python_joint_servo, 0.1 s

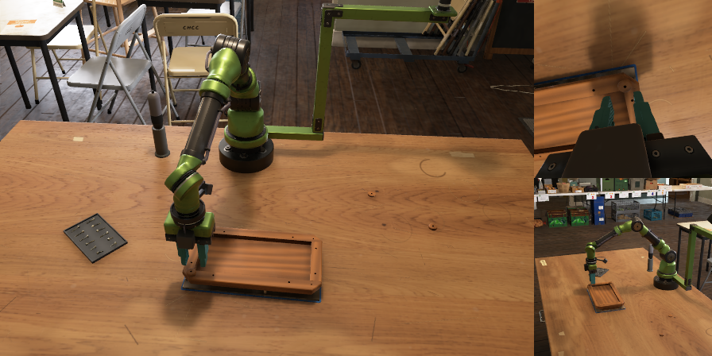R joints 0 41 -12 82 -10 69 -30, 489 -69 71, -2 0 -100, -5 -100 0, 31. Camera 1166 121 830, -79 -4 -61, -6 100 1
arm.servo_j([-0.003, 0.718, -0.215, 1.436, -0.171, 1.203, -0.523])
arm.gripper.move(0.031)

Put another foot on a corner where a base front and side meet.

arm.servo_j([-0.074, 0.672, -0.219, 1.475, -0.223, 1.307, -0.488])
